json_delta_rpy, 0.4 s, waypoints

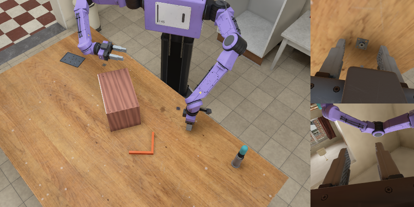R 408 -205 1090, 0 100 -3, -99 0 17, 44. L 560 219 802, 0 0 -100, -100 -2 0, 57. Base. Camera 1397 248 2122, -57 -16 -81, -26 96 0

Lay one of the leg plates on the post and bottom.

{"right": {"position": {"x": -0.2, "y": 0.1, "z": 0.0}}, "left": {"position": {"x": -1.5, "y": -2.6, "z": -23.2}, "rotation": {"roll": 0.0, "pitch": 0.0, "yaw": -3.0}, "grip": 0.54}}
